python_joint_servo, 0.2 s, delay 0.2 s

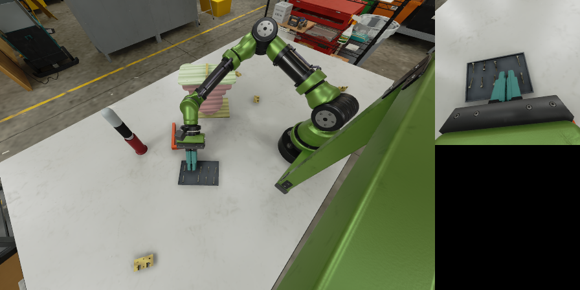R joints 8 69 64 101 -32 50 83, 245 370 784, -49 51 -70, 72 69 0, 6. Camera 28 452 1291, 36 -36 -86, -71 -71 0
arm.servo_j([0.136, 1.205, 1.117, 1.761, -0.553, 0.870, 1.441])
arm.gripper.move(0.006)

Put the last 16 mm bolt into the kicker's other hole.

arm.servo_j([0.156, 1.017, 1.130, 1.768, -0.513, 0.973, 1.536])
